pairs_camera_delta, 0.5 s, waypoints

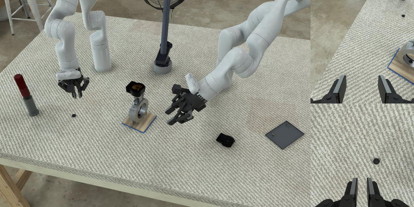R -339 -45 1237, 0 71 71, -99 10 -10, 14. L 61 44 1059, -70 57 44, -11 -69 71, 48. Camera 989, 0 -71 -70

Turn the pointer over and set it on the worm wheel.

R: position x=-43 y=+62 z=+65 rotation rx=-0.5 ry=+9.0 rz=+8.8 | L: position x=+0 y=+0 z=+0 rotation rx=+0.0 ry=-0.1 rz=+0.1
